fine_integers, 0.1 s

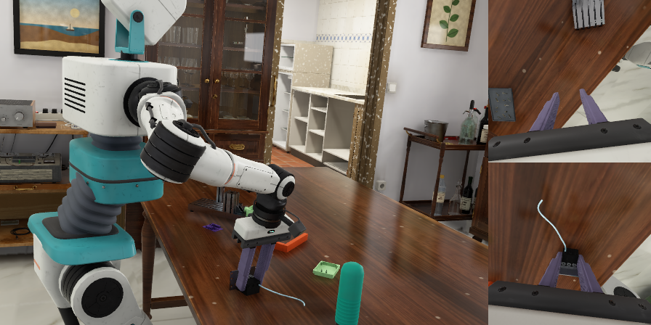R 210 -393 784, 0 25 -97, -100 -1 0, 35. L 390 400 908, 0 0 -100, -86 -50 0, 50. Base. Camera -438 -1248 1292, 57 80 -21, 82 -57 7
20993,-39274,78423,-20973,20826,2617,3489,38979,40008,90803,27229,-15644,3,4964,0,0,0

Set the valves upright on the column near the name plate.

20993,-39274,79223,-20982,20819,2619,2492,38980,40008,90804,27230,-15644,3,4964,0,-1,-2
